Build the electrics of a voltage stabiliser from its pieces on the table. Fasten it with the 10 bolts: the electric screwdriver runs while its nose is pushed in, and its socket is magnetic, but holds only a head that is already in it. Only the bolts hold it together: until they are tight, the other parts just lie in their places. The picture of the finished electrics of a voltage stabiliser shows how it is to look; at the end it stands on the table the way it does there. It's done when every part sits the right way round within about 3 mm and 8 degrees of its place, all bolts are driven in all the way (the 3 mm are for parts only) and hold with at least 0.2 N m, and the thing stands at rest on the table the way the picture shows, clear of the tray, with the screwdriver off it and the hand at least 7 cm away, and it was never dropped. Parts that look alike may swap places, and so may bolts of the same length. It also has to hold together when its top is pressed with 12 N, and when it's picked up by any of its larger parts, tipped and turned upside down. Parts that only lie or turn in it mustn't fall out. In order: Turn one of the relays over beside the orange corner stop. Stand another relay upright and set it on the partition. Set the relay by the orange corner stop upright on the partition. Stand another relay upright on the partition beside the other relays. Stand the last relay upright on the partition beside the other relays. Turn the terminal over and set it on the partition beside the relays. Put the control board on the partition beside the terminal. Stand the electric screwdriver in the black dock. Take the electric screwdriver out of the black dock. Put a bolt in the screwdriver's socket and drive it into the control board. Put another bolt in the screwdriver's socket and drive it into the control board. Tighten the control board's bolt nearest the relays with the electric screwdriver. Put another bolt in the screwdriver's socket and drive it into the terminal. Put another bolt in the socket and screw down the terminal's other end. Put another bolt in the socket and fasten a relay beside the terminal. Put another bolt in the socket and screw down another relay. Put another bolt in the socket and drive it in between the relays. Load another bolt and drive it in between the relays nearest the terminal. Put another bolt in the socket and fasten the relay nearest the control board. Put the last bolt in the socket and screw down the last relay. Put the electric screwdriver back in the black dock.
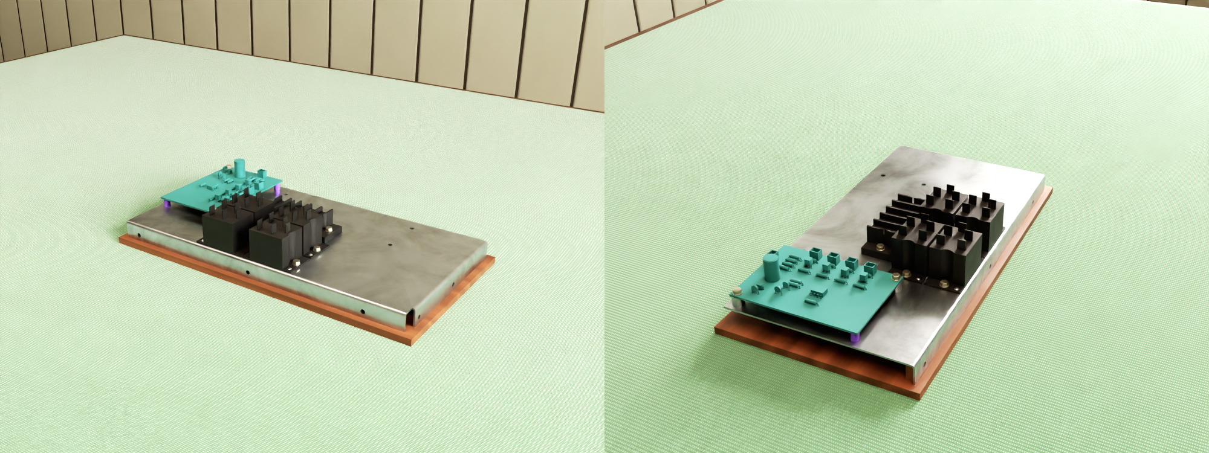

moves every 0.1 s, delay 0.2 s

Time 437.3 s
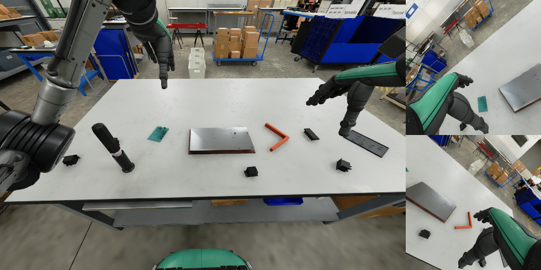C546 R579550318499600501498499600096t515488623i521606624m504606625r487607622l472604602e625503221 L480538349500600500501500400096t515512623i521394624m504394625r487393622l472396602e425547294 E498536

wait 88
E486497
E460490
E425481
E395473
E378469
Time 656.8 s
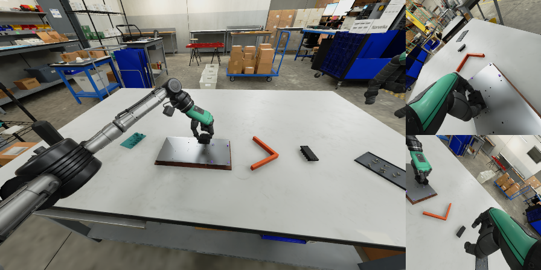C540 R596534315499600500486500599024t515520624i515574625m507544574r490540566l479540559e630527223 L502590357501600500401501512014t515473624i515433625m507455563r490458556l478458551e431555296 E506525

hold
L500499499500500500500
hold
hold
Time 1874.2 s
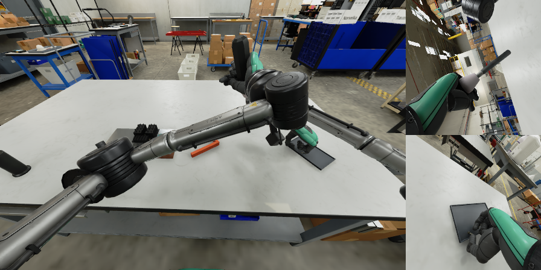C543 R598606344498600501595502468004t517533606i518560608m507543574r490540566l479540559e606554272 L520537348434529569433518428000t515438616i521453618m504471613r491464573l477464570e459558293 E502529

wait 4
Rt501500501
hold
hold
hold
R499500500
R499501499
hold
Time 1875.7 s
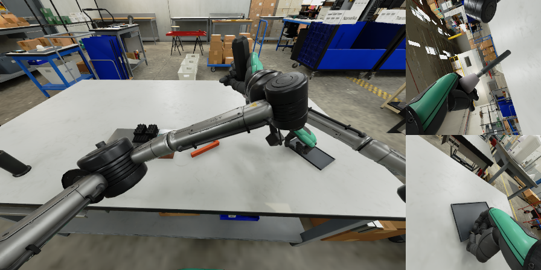C543 R598607344498600502595502468000t518536606i519558608m507543574r490540566l479540559e606555273 L520537348434529569433518428000t515438616i521453618m504471613r491464573l477464570e459558293 E502529

Lt511487492
Ri500497500
Rt500503501
hold
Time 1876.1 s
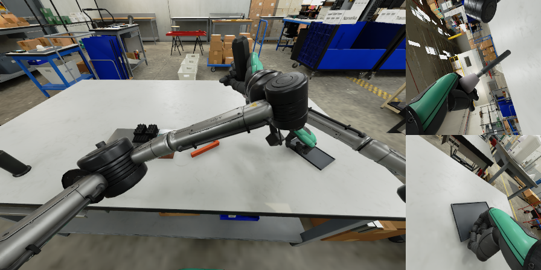C543 R598608344498600501595502468000t517539606i519553608m507543574r490540566l479540559e606555273 L520537348434529569433518428000t515438616i521453618m504471613r491464573l477464570e459558293 E502529

Rt500499500i500499499
Rt501500499i501497498m500500498r500500498l500500499
Rt501501499i501496498m500500497r500500497l500500498
Rm500500497l500500497e499506499
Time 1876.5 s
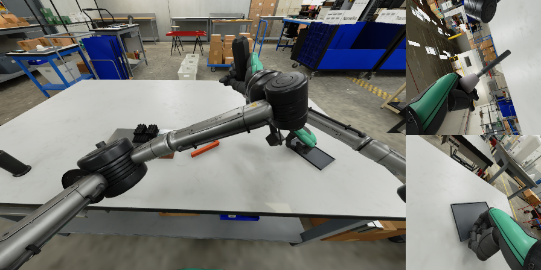C543 R598608344498600501595502468000t517540606i519552608m507543574r490540566l479540559e606555273 L520537348434529569433518428000t515438616i521453618m504471613r491464573l477464570e459558293 E502529

Rm500500497r500500497
Rm500500497l500501498
Rt500501500r500501498 Lt512487491
R500498500i500498499
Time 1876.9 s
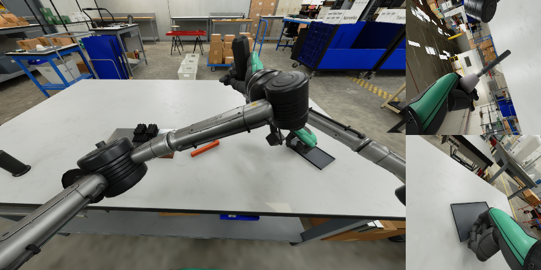C543 R598607344498600501595502468000t518540605i520551608m507543570r490540562l478540556e605556272 L520537348434529569433518428000t515438616i521453618m504471613r491464573l477464570e459558293 E502529

R500495500e501494501
R500493500l501499500
R500494500m500500501r500500501
Rl500499501 L500499499
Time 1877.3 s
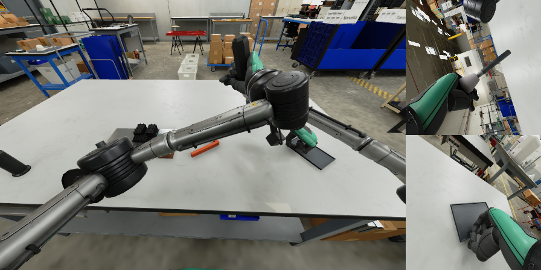C543 R598606344498600501595502468000t518539606i519551608m507543568r490541561l478541555e605555272 L520537348434529569433518428000t515438616i521453618m504471613r491464573l477464570e459558293 E502529

R500498500l500500501
hold
Rt500501500m500500501
hold
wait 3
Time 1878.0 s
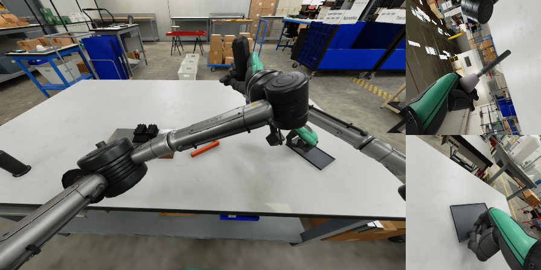C543 R598606344498600501595502468000t518539606i519551608m507543570r490541562l479540556e606555272 L520537348434529569433518428000t515438616i521453618m504471613r491464573l477464570e459558293 E502529

R500497499t500500499i500500499m500500501r500500501l500500501e503494500
R500492497t500498500i500504500m499500502r500500502l500500502e505489500 Lm499502499
R499488496t500495500i499508500r500499503l500499502e506486499
R499487495i499508500m500500502r500499503l500499502e505486499
R499491496t500496500i499506500m500500502 Lm500502498
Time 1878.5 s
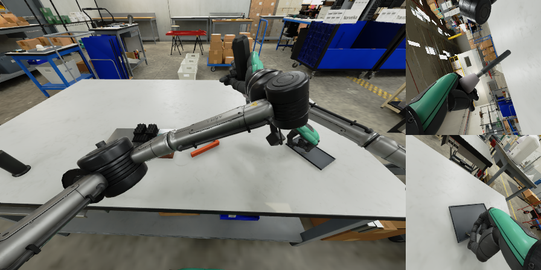C543 R598603344498600501595502468000t518538606i519553608m506543571r490541563l479540558e607552272 L520537348434529569433518428000t515438616i521453618m503471613r491464573l477464570e459558293 E502529

Rm500500502
Lt511487492
R500499500
hold
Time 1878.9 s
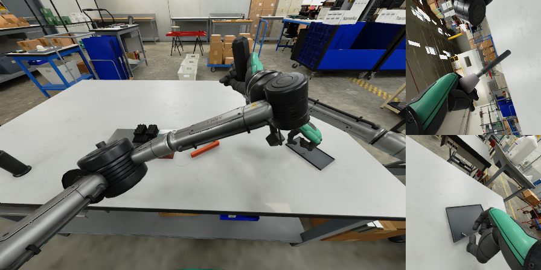C543 R598601343499600501595502468004t518533606i518561608m506543574r491540566l478539559e608549272 L520538348434529569433518428000t515438616i521453618m504471613r491464573l477464570e459558293 E502529

hold
hold
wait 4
R501499499500493500500
R502500498500486500500 Lt512487491
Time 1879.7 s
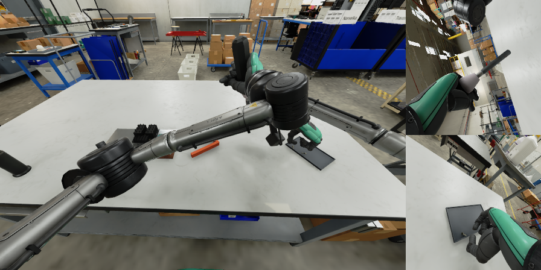C543 R598601343498600501595502468004t518533606i518561608m506543574r491540566l478539559e608549272 L520538348434529569433518428000t515438616i521453618m504471613r491464573l477464570e459558293 E502529

R503500497500482500500
R503500498500481500500
R503499498500481500500e513493487
R502499498501482500500
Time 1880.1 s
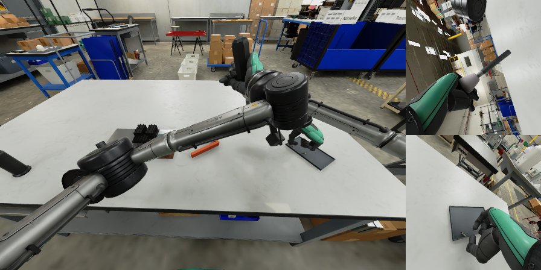C543 R598601342498600501599502484004t518533606i518561608m506543574r491540566l478539559e611548269 L520538348434529569433518428000t515438616i521453618m504471613r491464573l477464570e459558293 E502529

R502499499501482500500
R502500499500482500500
R502499499500481500500
R502499499500481500500
